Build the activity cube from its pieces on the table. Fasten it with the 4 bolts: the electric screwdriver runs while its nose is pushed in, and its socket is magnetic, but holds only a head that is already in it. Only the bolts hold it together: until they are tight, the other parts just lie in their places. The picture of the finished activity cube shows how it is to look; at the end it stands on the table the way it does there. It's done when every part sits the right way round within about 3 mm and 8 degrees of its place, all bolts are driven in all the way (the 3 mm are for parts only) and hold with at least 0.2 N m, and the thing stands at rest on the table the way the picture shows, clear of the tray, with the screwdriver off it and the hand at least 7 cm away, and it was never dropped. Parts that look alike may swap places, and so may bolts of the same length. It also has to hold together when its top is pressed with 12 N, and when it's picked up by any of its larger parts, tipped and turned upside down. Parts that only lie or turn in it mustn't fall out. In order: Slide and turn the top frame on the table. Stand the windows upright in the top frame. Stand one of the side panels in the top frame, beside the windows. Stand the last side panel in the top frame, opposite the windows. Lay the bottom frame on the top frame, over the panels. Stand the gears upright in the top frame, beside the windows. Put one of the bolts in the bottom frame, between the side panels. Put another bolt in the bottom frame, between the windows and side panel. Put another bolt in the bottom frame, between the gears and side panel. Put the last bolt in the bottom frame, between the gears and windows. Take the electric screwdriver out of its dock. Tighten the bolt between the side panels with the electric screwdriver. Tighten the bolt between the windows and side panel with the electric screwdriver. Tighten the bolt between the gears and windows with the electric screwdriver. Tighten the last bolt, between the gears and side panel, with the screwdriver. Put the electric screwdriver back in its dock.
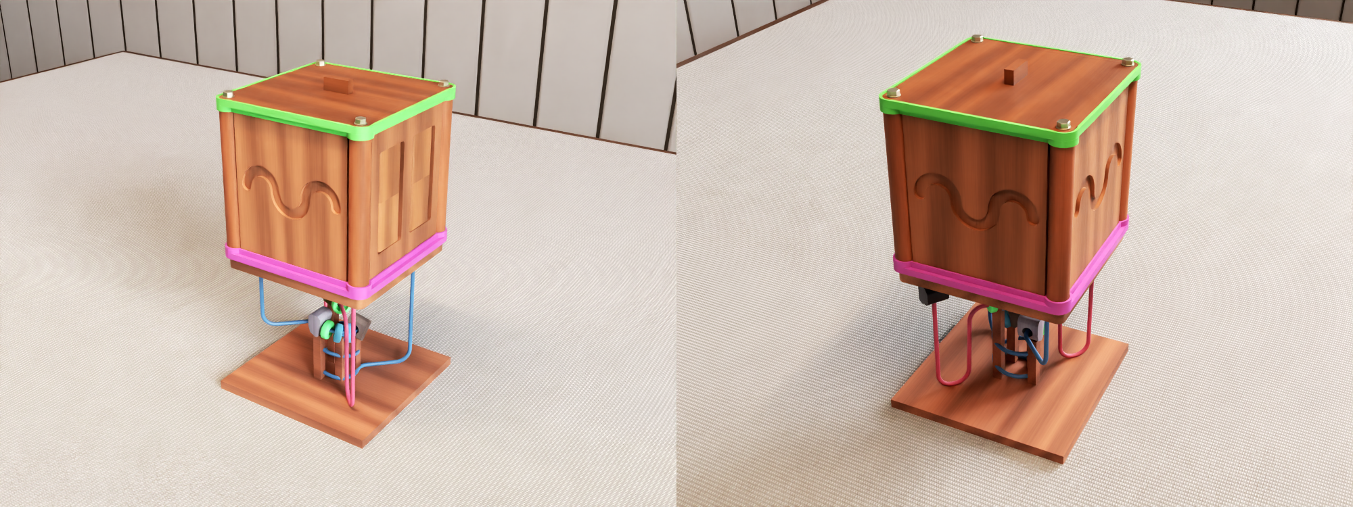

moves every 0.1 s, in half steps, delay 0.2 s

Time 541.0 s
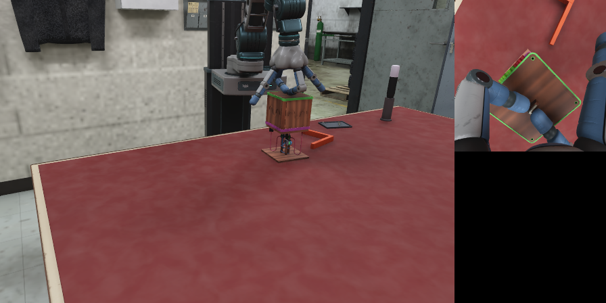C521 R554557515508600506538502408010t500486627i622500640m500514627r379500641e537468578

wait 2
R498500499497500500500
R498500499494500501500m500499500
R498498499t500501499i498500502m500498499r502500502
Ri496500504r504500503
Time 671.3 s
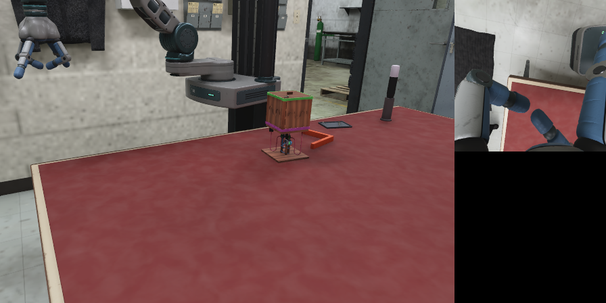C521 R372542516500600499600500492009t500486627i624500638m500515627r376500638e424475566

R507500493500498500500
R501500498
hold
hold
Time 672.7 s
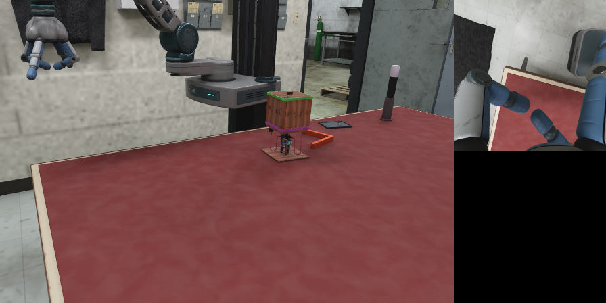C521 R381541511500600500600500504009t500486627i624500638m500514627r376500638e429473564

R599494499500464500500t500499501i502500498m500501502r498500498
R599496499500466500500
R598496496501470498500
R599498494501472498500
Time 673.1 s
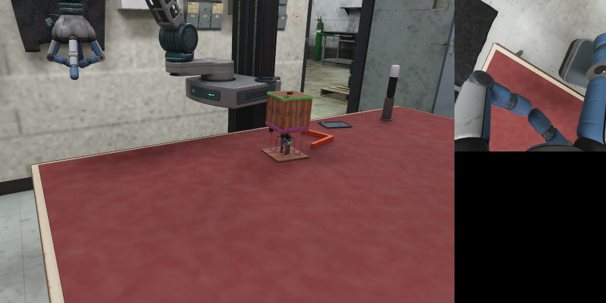C521 R402540511499600499595501531003t500488626i621500641m500511625r379500641e440464570

R601500495501472498500
R600500500501474498500
R600500500501476498500
R603500499501476498500
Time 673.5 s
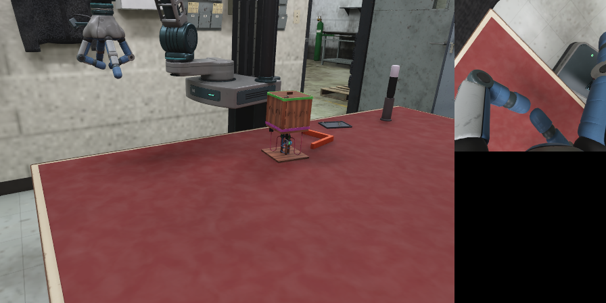C521 R423540509499600500586501551007t500487627i624500638m500513627r376500638e450459574

R604500498501474498500
R606502499501474498500
R604502498501476498500
R603502497498478499500
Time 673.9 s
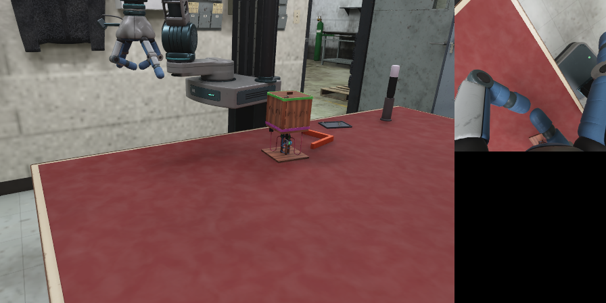C521 R445540509499600500575501566007t500487627i624500638m500513627r376500638e458456577

R598504496498478499500
R597504497501476498500
R600504497501476498500
R601504495500476500500
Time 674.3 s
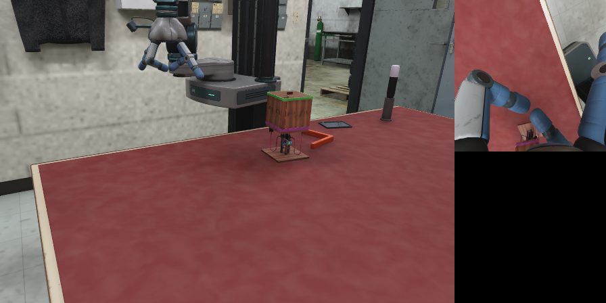C521 R467541508499600499563501578007t500487627i624500638m500513627r376500638e465455578

R603506497500476500500
R604508498501476498500
R604506495501476498500
R602502494498474499500
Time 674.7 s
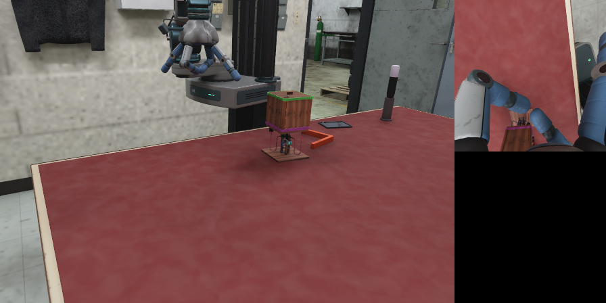C521 R489542507499600500548501588007t500487627i624500638m500513627r376500638e472454575

R601504495498474499500
R600508500500474500500
R599510501500472500500
R599512501501470498500
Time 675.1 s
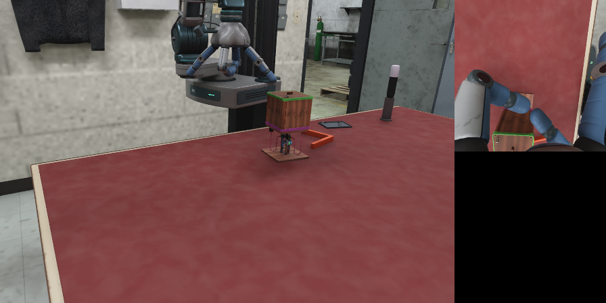C521 R511543506500600500530501595007t500487627i624500638m500513627r376500638e481455569

R598510500500470497500
R596510496498468499500
R592512494500464500500
R586516497500464500500
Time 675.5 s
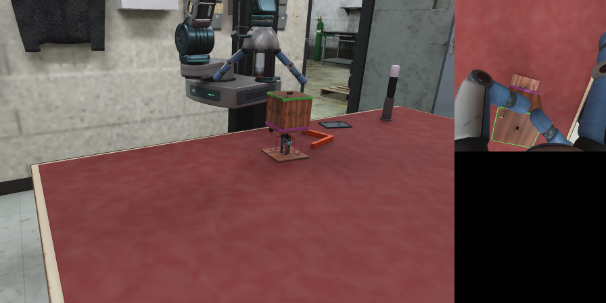C521 R533545506500600500508500600007t500487627i624500638m500513627r376500638e492457563

R573518497498466499500
R552514500498474499500
R530508502500484497500
R513504502500492497500
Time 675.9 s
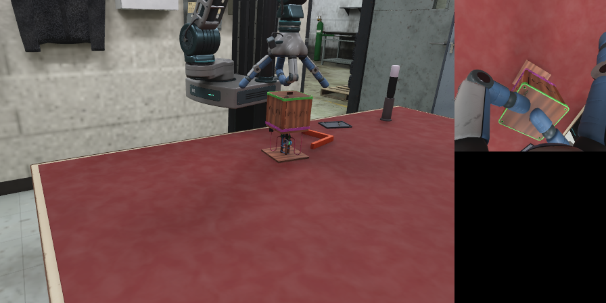C521 R550549505499600500482500598007t500487627i624500638m500513627r376500638e504461557

hold
R500500500500500500500
hold
hold
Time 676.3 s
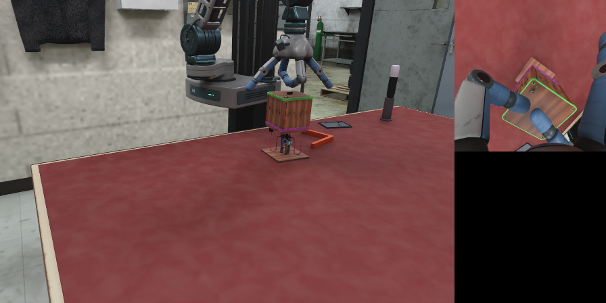C521 R553549505500600500477501597007t500487627i624500638m500513627r376500638e506462556

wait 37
R497504500
R494510498
R491518496500498500500
R489526495
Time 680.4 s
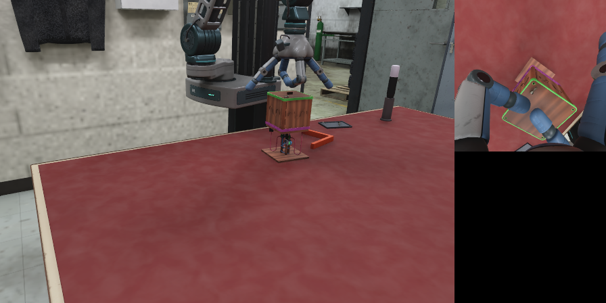C521 R553549505500600500477500597007t500487627i624500638m500513627r376500638e506462556

R489526495500498500500
R491522496
R495516497
R498512499
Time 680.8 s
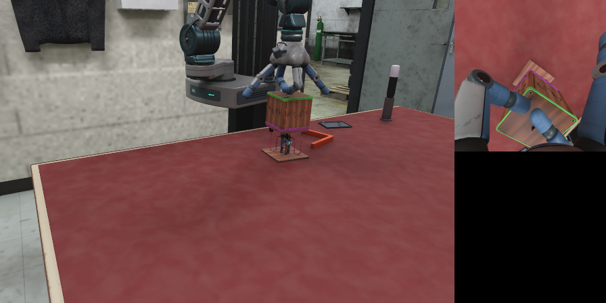C521 R551555504500600500476500597007t500487627i624500638m500513627r376500638e506463555

R500508500
hold
R499502502
hold
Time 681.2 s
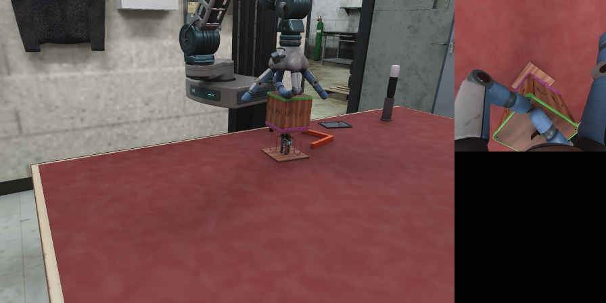C521 R550557503500600500476500597007t500487627i624500638m500513627r376500638e506464554

Rt500500501
Rm500501501
hold
Rt500504501m500496501
hold
Rt500500501m500495500
R500502500t500500501m500499500
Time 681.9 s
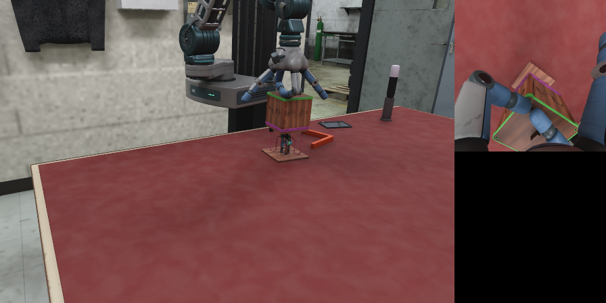C521 R550557503500600500476500597002t500489627i624500638m500511627r376500638e506464554

Rt500501500i499500501r502500502
Rr503500502
Ri499500502r503500503
Ri498500502
Ri497500502
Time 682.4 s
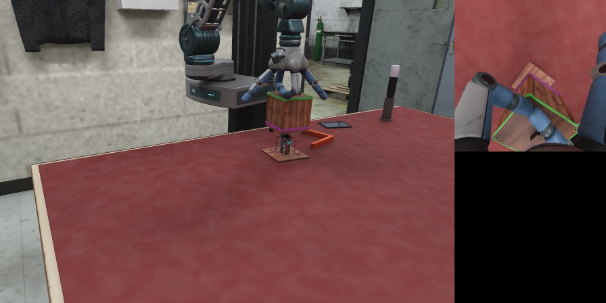C521 R550557503500600500476500597000t500491627i623500638m500508627r377500639e506464554

Ri498500502
Rr499500499
hold
Rt500501500i498500501m500498499r500500499
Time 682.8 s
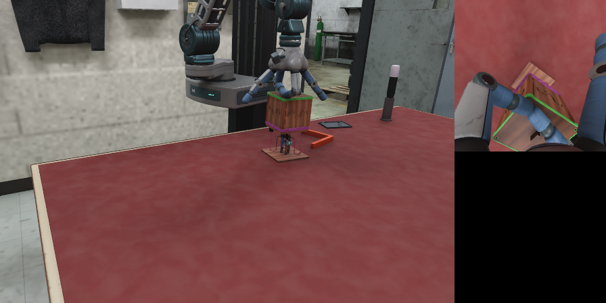C521 R550557503500600500476500597000t500492627i621500641m500509627r379500641e506464554

Rt500502499i497500503m500497498r504500503
Ri493500505r507500505
Ri493500505r507500505
Ri493500505m500498499r507500505
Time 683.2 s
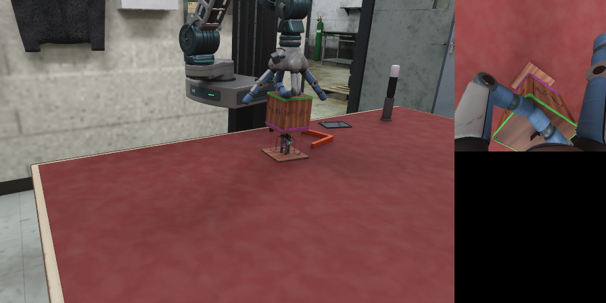C521 R550558503500600500476500597000t500492626i619500642m500507626r380500641e506464554

R500498500t500501499i493500505r507500505
R500496500i493500505r507500504
R500492500t500502499i493500504r507500505
R500488500i494500503m500498499r507500504
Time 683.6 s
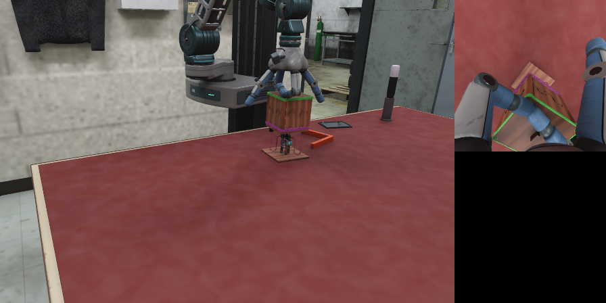C521 R550558503500600500476500597000t500493626i612500648m500507626r387500646e506464554

R500482500i495500503r506500503
R500478500i494500503r507500504
R500478500
R500480500r504500502
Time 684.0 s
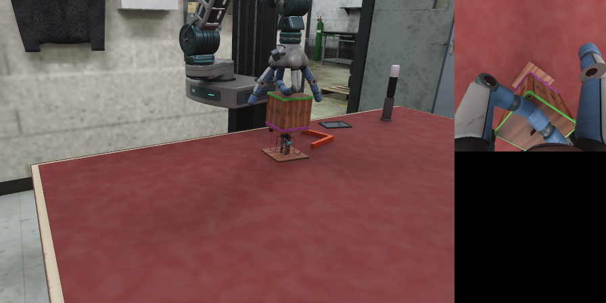C521 R550555503500600500476500597000t500494626i603500653m500506626r396500652e506463554

R500486500i498500501r503500501
R500492500r502500501
R500496500
Ri499500500
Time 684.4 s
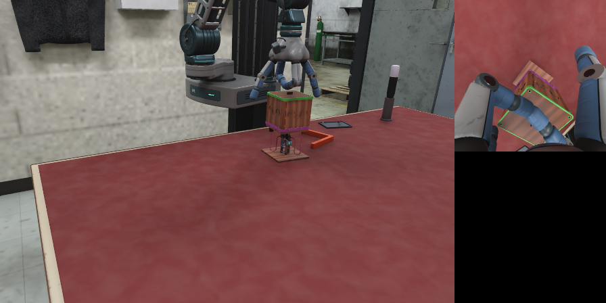C521 R550551503500600500476500597000t500494626i599500655m500506626r402500655e505462555

hold
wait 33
R500498503500498500500
R503496510500496500500
R505496521500494500500
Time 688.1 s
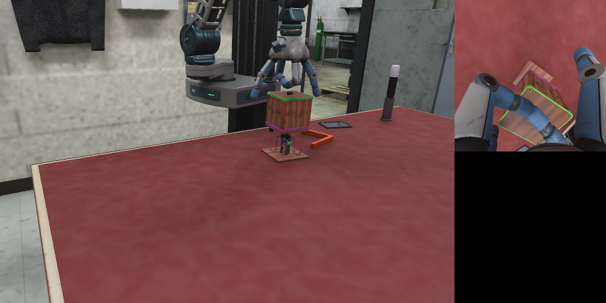C521 R550550503500600500476500597000t500494626i597500656m500506626r403500656e505462555

R509498533500490500500
R511504540500486500500
R513510541500486500500
R512512535500490500500
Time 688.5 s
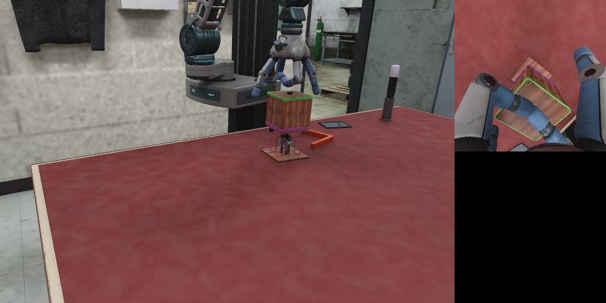C521 R551550506500600500472500596000t500494626i597500656m500506626r403500656e504461558

R507510525500492500500
R505508513
hold
hold
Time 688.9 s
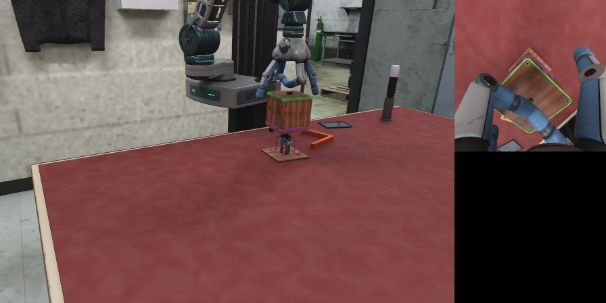C521 R554552515500600499463501593000t500494626i597500656m500506626r403500656e504460561

hold
hold
Re504494501
hold
R500500500500498500500
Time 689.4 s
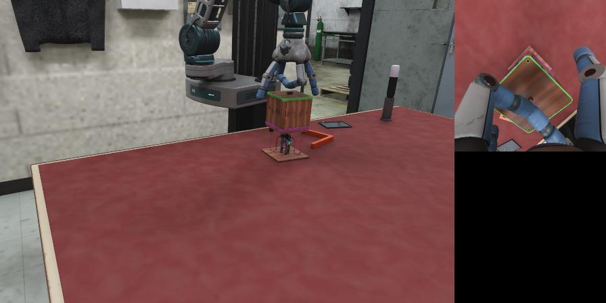C521 R554553515500600500463500593000t500494626i597500656m500506626r403500656e505460561

R499502502
R500506500
R500510500
R500510500
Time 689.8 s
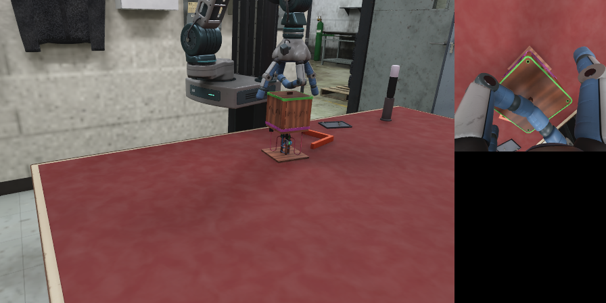C521 R554553515500600500462500592000t500494626i597500656m500506626r403500656e505459561

R500508500
hold
R500502500
hold
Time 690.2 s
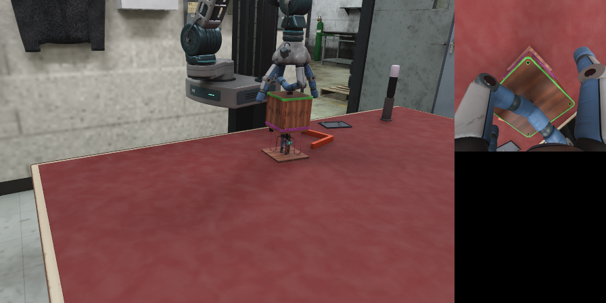C521 R554555515500600500462500592000t500494626i597500656m500506626r403500656e506460560

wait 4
Rt500501500m500499500
Rt500498500m500502500
Rt500496500m500504500
Rt500493500i503500498m500508500r497500498
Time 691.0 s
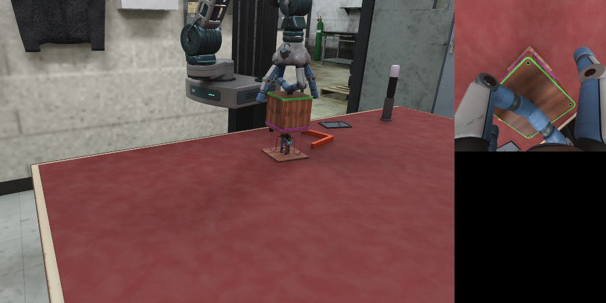C521 R554555515500600500462500592000t500494626i597500656m500506626r403500656e506460560

Rt500494501i515500492m500507501r486500492
Rt500496501i518500489r485500491
Ri515500490r481500488
Ri512500492r486500490
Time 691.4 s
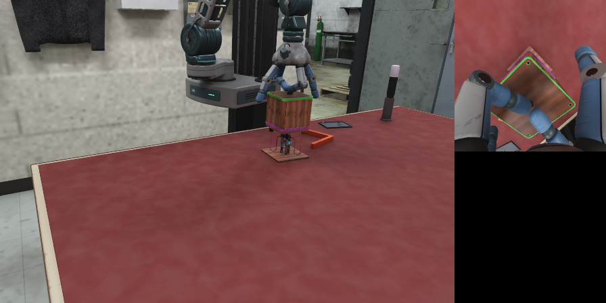C521 R554555515500600500462500592006t500487627i602500653m500513627r398500654e506460560

R502500501500500503500r490500492
R503500502498500506500i506500495r495500495
R508502503496500509500i504500496
R509504504496500509500
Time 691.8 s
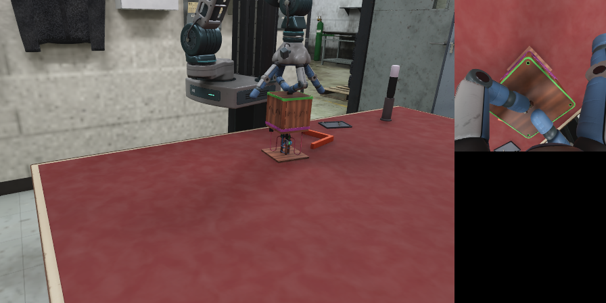C521 R554555515499600500462500593010t500486627i620500642m500515627r379500641e506460560

R508506503497500508500i502500498r499500499
R505506503498500506500
R502504504498500503500
R500504500
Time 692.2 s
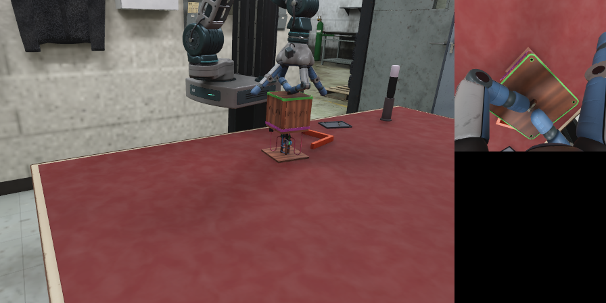C521 R556556516493600497462500593010t500485627i623500639m500515627r377500639e510460560

hold
R500500500
hold
hold
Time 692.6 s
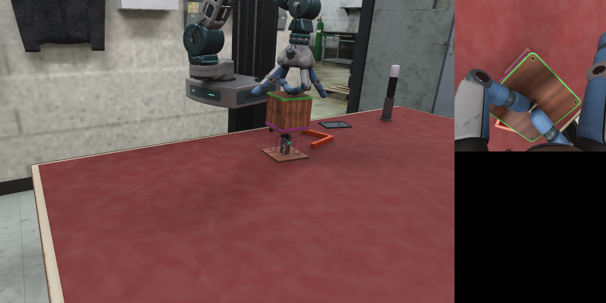C521 R556557516492600496462500593010t500485627i624500638m500515627r376500639e511461560

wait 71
R498500499500500497500
R497502498498500496500
R496502499
hold
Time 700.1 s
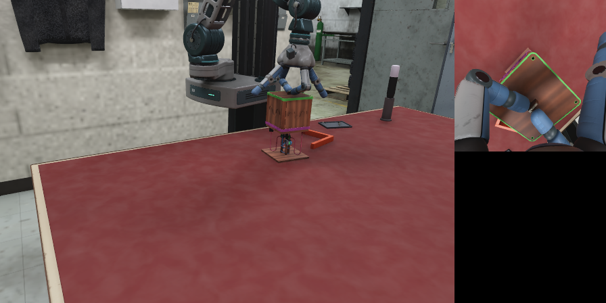C521 R556557516493600496462501593010t500485627i624500638m500515627r376500639e511460561

hold
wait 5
Rt500501499m500499499
Ri498500502m500498499r502500502
Ri496500504r504500504
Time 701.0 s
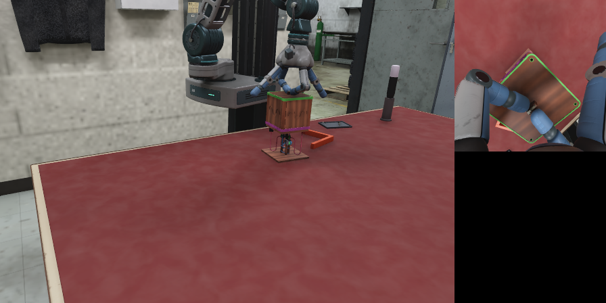C521 R555557516494600496462502593010t500485627i624500638m500515627r376500639e510460561

Ri495500504r505500504
Rt500501500i496500504r504500503
Ri496500503r503500503
Ri495500503r506500504
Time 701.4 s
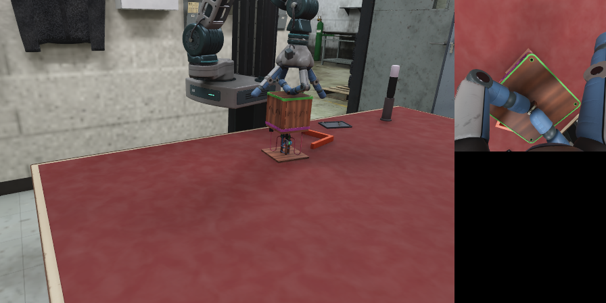C521 R555557516494600496462502593007t500486627i620500642m500513626r380500642e510460561

Ri497500502m500499500
Ri495500503r503500502
Rr502500502
Rt500501500
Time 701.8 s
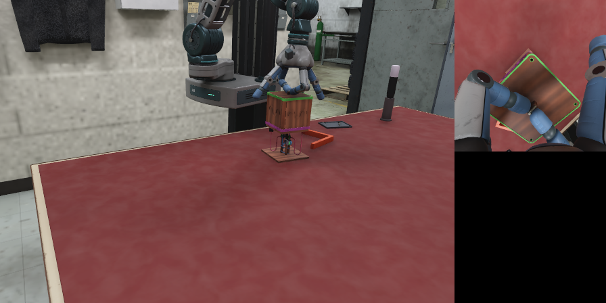C521 R555557516494600496462502593006t500487627i615500645m500513626r385500645e510460561

Rr502500501
Rr499500499
Rr499500499
Rm500499500r501500500
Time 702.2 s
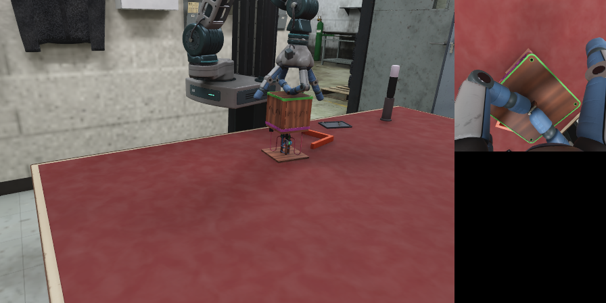C521 R555557516494600496462502593005t500488627i612500647m500512626r388500648e510460561

Re504494501
hold
Rm500499499
Rt500501500
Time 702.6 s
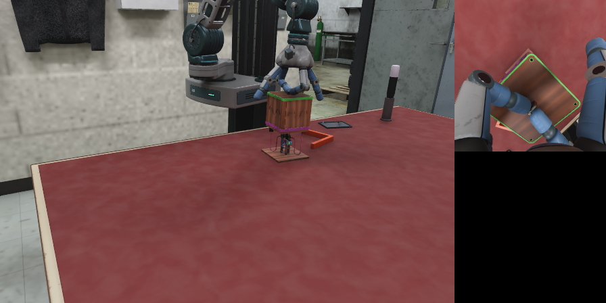C521 R555557516494600496462502593005t500488627i612500647m500512627r388500648e510460561

hold
hold
hold
hold
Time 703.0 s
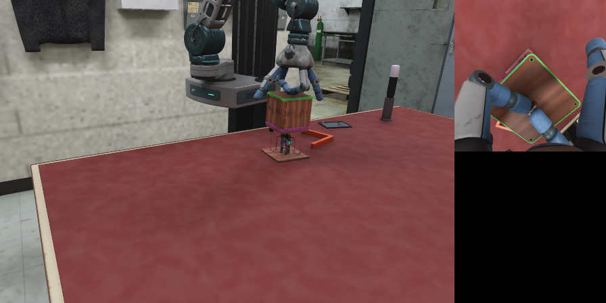C521 R555557516494600496462502593005t500488627i612500647m500512626r389500648e511460561

Rt500501499
hold
hold
hold
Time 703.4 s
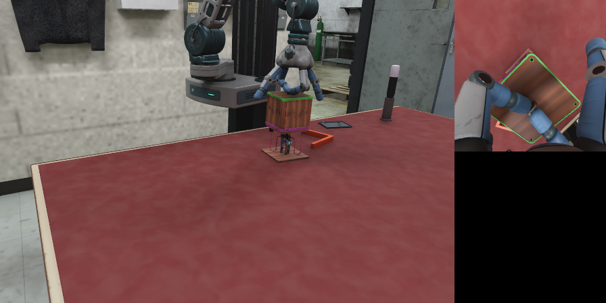C521 R555557516494600496462502593005t500488627i612500647m500512626r389500648e511460561

hold
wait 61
R500498500
R500496500
R500492500
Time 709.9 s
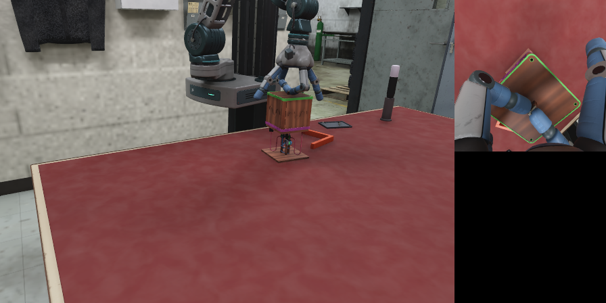C521 R555557516494600496462502593004t500488627i612500647m500512626r389500648e511460561

R500488500501500498500
R498484499502500497500
R498482496503500492500
R498478496504500488500
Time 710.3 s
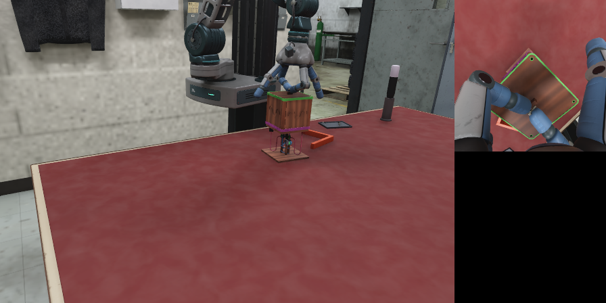C521 R555555516494600496462502592004t500488627i612500647m500512626r389500648e510459561

R497476493506502485500
R495478489507502483500
R495482487508502479500
R495484487509502477500
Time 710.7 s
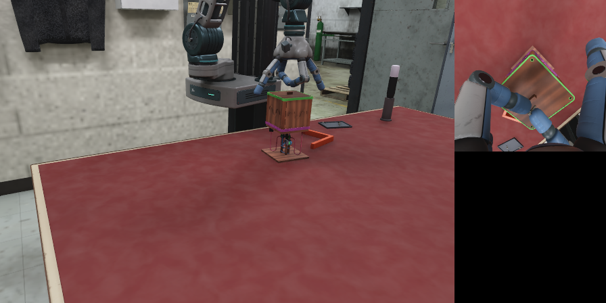C521 R555550515504600499463502593004t500488627i612500647m500512626r389500648e505458562

R496486485509504477500
R495490482509504477500
R495494482509502477500
R493498483510502475500
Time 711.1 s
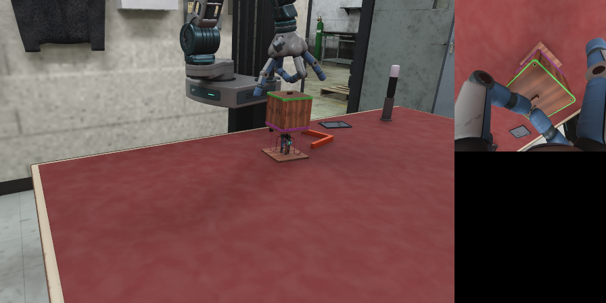C521 R555547512519598504465503594004t500488627i612500647m500512626r389500648e499458560

R494500481510502475500
R493506478511502474500
R495510479511502474500
R494516481511504474500
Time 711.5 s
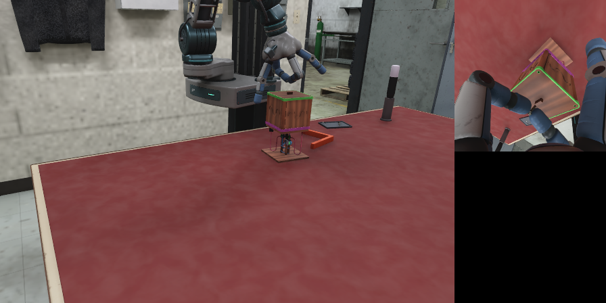C521 R554547508534594509467503594004t500488627i612500647m500512626r389500648e494460555

R494520484511504474500
R496524485510502475500
R496524488509502477500
R497522490508502481500
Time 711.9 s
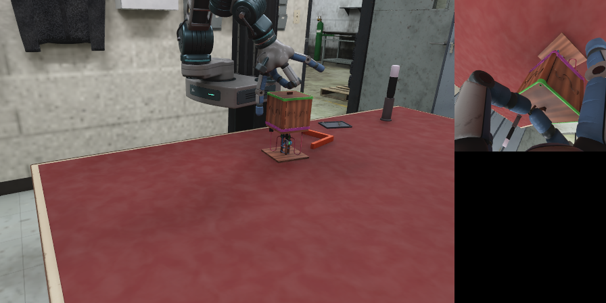C521 R554550504553583516469501595004t500488627i612500647m500512626r389500648e490464547

R496518495506502487500
R497512498504500491500
hold
hold
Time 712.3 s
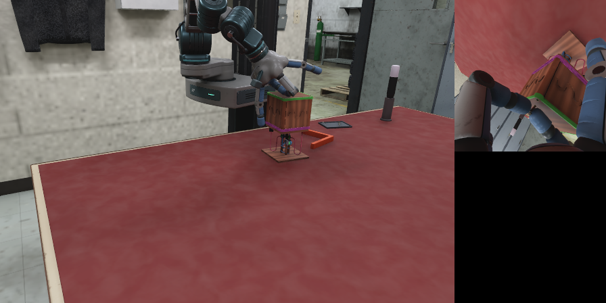C521 R553554502563575520470500595004t500488627i612500647m500512626r389500648e487470540

R500500500
hold
hold
hold
